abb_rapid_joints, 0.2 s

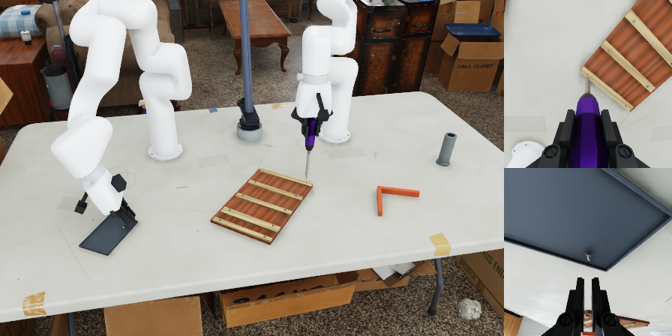R joints -18 16 -7 129 33 51 44, 472 -444 57, 2 42 -91, -100 6 0, 8. L joints 12 -23 20 140 8 59 28, 365 125 220, 5 -1 -100, 1 -100 1, 27. Camera 1471 -266 861, -81 15 -56, 18 98 0
T_ROB_R: MoveAbsJ [-18.4,15.7,-6.8,128.6,32.9,50.5,44.1], vmax, fine, tool0;
T_ROB_R: g_MoveTo 7.7;
T_ROB_L: MoveAbsJ [12.5,-22.7,20.2,140.1,7.9,58.7,28.0], vmax, fine, tool0;
T_ROB_L: g_MoveTo 27.2;

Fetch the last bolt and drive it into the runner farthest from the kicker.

T_ROB_R: MoveAbsJ [-18.4,15.7,-6.7,128.8,33.1,50.2,44.1], vmax, fine, tool0;
T_ROB_R: g_MoveTo 8.8;
T_ROB_L: MoveAbsJ [12.5,-22.8,20.2,140.0,7.9,58.9,28.0], vmax, fine, tool0;
T_ROB_L: g_MoveTo 1.5;
